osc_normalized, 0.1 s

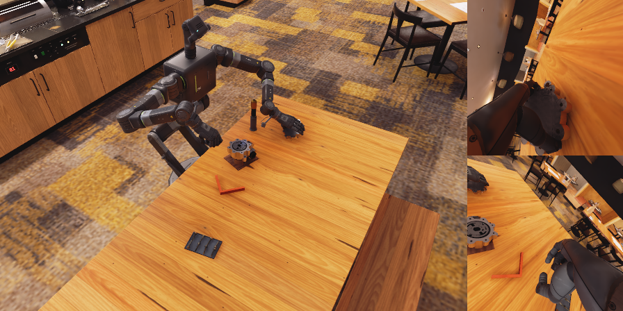R 430 -404 302, 0 0 -100, 94 34 0, 11, tips 17 29 106, 17 65 108, 6 44 74, -10 40 66, -21 39 60. L 581 216 32, 30 43 -85, -95 18 -25, 96, tips 16 7 123, 21 -122 112, 4 -108 125, -12 -115 117, -28 -110 98. Base. Camera 1219 -1384 1383, -41 61 -67, 84 55 -2

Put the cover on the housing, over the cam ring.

[0.001, 0.002, 0.000, 0.000, 0.000, 0.000, 0.78, 0.000, 0.000, 0.000, 0.000, 0.000, 0.000, 0.000, 0.000, 0.000, 0.000, 0.000, 0.000, 0.000, 0.000, 0.000, 0.003, 0.000, 0.040, 0.000, 0.000, 0.000, -0.92, 0.000, 0.000, 0.000, 0.000, 0.000, 0.000, 0.000, 0.000, 0.000, 0.000, 0.000, 0.000, 0.000, 0.000, 0.000, 0.000, 0.000, 0.000]
